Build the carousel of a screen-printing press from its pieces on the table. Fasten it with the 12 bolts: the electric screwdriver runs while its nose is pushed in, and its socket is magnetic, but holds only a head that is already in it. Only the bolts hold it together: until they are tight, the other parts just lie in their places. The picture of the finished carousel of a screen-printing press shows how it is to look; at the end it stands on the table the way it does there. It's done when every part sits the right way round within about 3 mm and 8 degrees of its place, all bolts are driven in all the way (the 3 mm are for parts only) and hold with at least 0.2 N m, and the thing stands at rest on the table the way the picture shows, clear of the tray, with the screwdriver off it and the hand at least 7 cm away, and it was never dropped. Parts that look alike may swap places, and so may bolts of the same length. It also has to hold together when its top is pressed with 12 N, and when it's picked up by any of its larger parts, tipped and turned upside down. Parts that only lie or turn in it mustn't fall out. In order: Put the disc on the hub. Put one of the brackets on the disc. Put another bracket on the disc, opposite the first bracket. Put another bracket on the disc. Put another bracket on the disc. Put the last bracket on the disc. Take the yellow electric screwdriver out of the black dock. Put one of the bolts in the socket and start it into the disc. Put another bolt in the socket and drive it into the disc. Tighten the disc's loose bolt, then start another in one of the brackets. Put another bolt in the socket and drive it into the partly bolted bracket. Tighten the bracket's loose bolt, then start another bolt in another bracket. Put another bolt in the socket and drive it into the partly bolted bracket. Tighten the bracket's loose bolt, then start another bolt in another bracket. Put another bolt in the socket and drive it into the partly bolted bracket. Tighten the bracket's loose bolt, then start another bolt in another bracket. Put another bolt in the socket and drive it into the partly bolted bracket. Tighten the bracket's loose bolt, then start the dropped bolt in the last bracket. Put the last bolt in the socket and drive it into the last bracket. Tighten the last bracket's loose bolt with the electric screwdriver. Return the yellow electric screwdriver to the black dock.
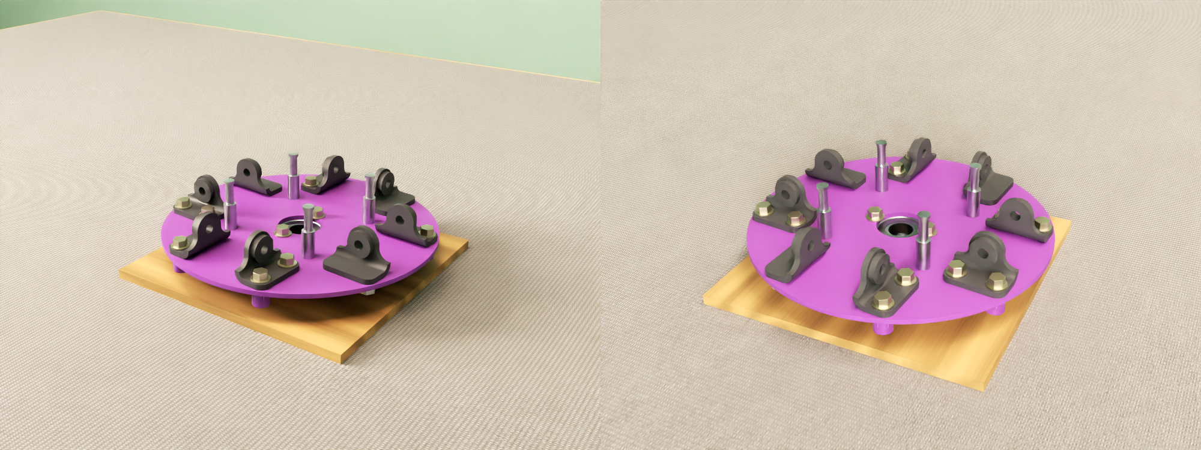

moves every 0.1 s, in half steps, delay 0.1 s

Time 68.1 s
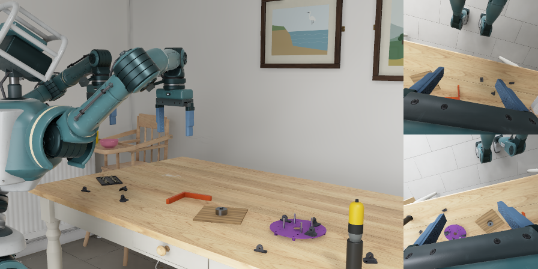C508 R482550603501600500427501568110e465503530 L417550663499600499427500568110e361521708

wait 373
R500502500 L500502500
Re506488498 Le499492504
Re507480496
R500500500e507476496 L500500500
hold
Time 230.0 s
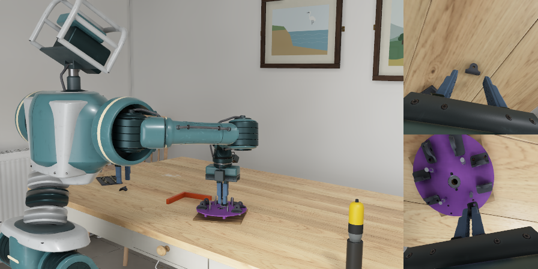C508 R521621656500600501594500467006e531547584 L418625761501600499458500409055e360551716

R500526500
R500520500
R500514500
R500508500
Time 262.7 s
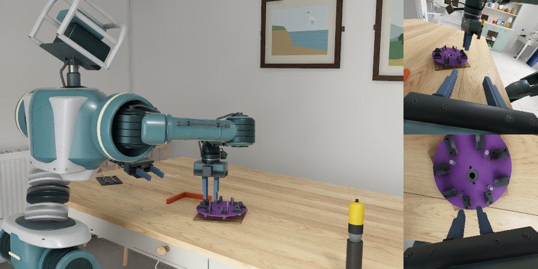C508 R511612658499600500595501467034e530544587 L461604695570525434432499427054e352572708

R536426452e517458443
R541420447 Le497500503
R541418447e511460437
R538418445
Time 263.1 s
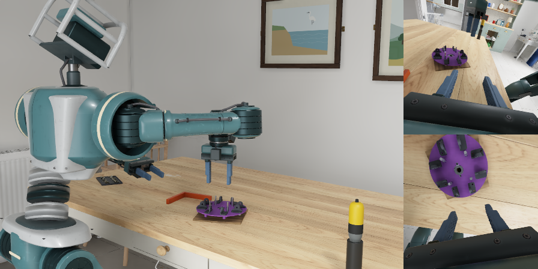C508 R519596647499600500594501467060e533537573 L461605695570525433432499427054e352572708

R540414445
R544428435
R552440427
R558458421
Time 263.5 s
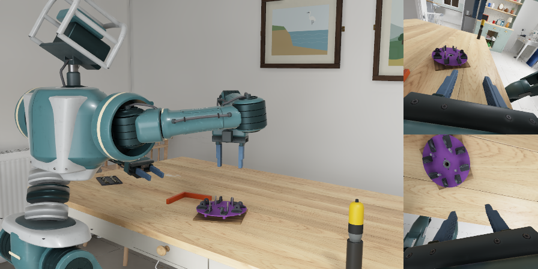C508 R529580634499600500594501467060e534531559 L461604695570525434432499427054e352572708

R562476420
R566490417
R566498417
R564500417
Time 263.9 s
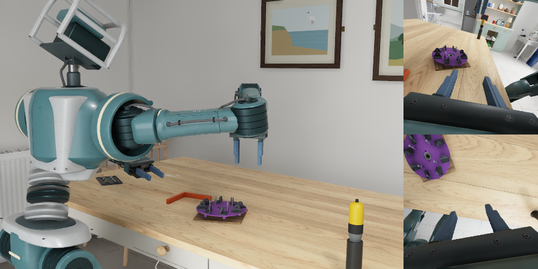C508 R544577614499600500595501467060e531532543 L461604695570525434432499427054e352572708

R563498415500500500500
R563494413
R563494413
R561494414
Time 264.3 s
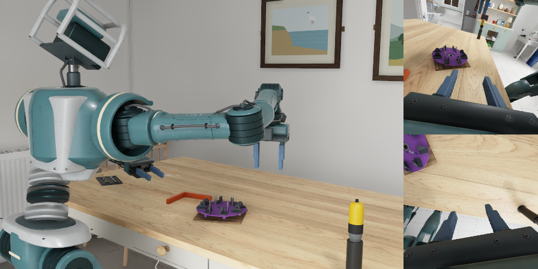C508 R556576598499600500595501467060e527535530 L461604695570525434432499427054e352572708

R561498416
R563502413
R565506413
R566506412
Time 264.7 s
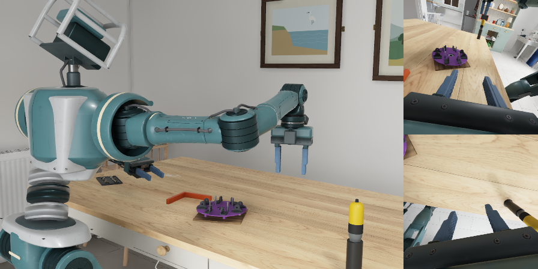C508 R569576579499600500595501467060e523537522 L461604695570525434432499427054e352572708

R566504417
R568500416
R568500416
R566500410
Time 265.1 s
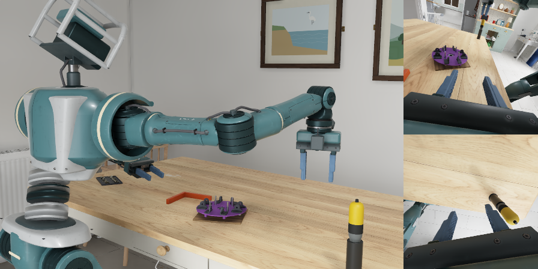C508 R583576561498600500594502467060e522537521 L461604695570525434432499427054e352572708

R560498410
R555498416
R551498429
R538500450499500498500
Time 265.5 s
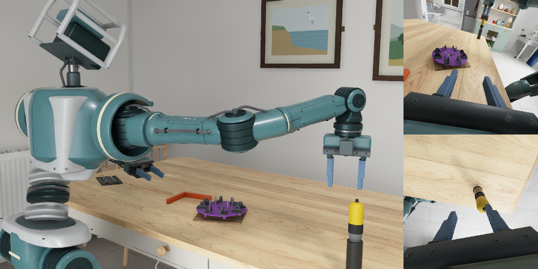C508 R596576541498600500594502467060e524536524 L461604695570525434432499427054e352572708

R525500470
R511500488
hold
hold
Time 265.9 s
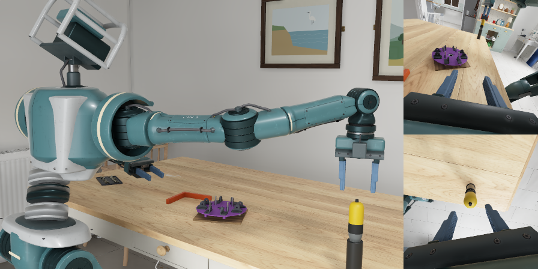C508 R598576539499600500595501467060e525536526 L461604695570525434432499427054e352572708

hold
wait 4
R500502500
R501512504
R500528508
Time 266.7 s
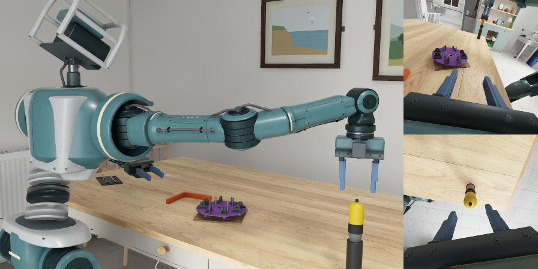C508 R598577539499600500595501467060e525536526 L461604695570525434432499427054e352572708

R502546508
R501558502
R500568500
R500572500
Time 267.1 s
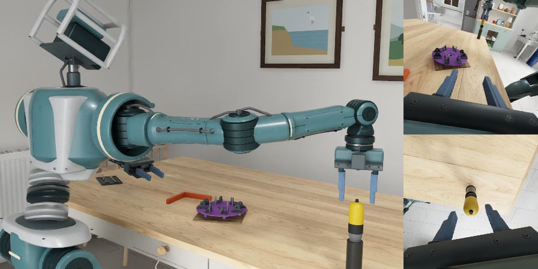C508 R598587540499600500594501467060e525539525 L461604695570525434432499427054e352572708

R500562500
R501548498
R499534498
R500524500
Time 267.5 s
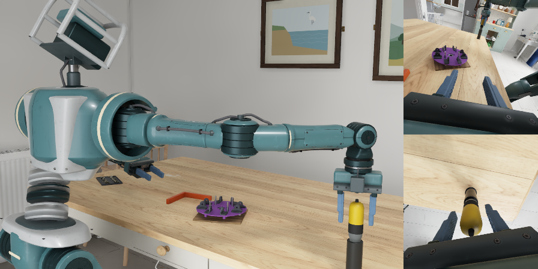C508 R598600540499600500594501467060e525541525 L461604695570525434432499427054e352572708

R500512500
hold
hold
R500500500500500500460
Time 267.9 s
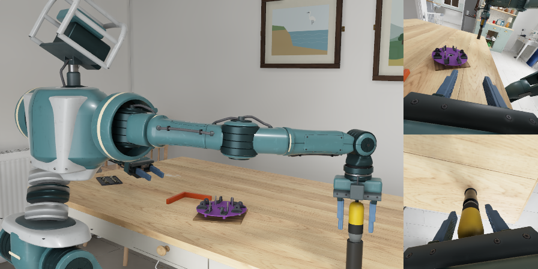C508 R598602540499600500595501467060e525542525 L461604695570525434432499427054e352572708

R500500500500500500460
R500500500500500500460
R500500500500500500460
R500500500500500500462
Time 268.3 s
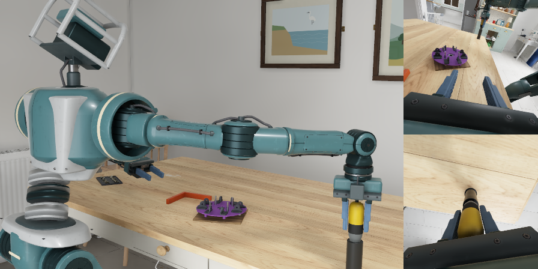C508 R598602540499600500595501467036e525542525 L461604695570525434432499427054e352572708

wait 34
R498494501
R500484500
R501468502
R501458502
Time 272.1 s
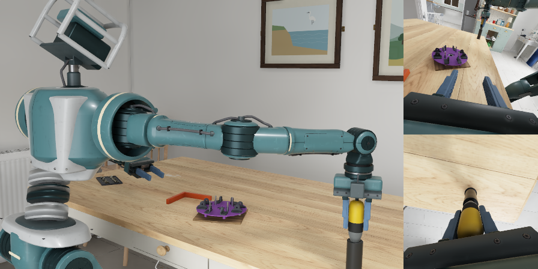C508 R598599540499600500595501467036e525541525 L461604695570525434432499427054e352572708

R501452502
R501440502
R501432504
R501424502 L498500501
